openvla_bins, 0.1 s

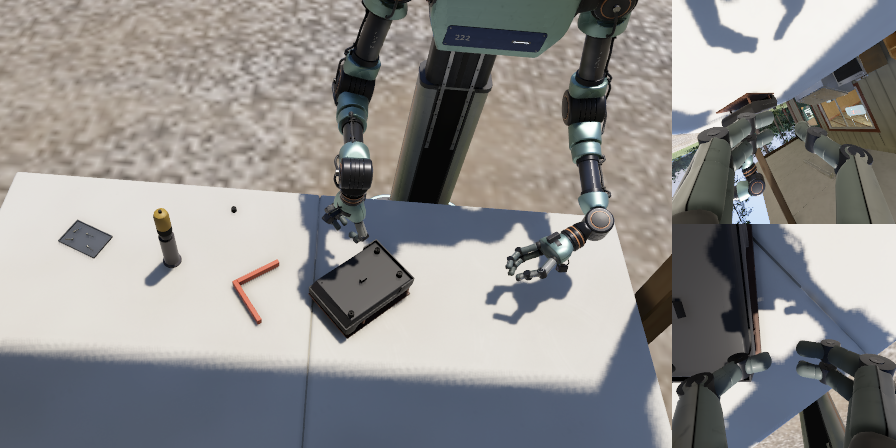R 26 20 1600, -8 57 82, -67 -64 38, 24, tips 0 -21 130, 12 20 131, -12 20 130. L 447 118 1544, -86 50 -5, 29 42 -86, 23, tips 0 21 145, 12 -19 146, -12 -19 146. Base. Camera 2164, 7 -58 -81

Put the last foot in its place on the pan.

110 122 132 130 130 129 48 128 128 128 128 128 128 128 128 128 128 128 128 128 128 128 46 128 128 128 128 128 128 128 128 128 128 128 128
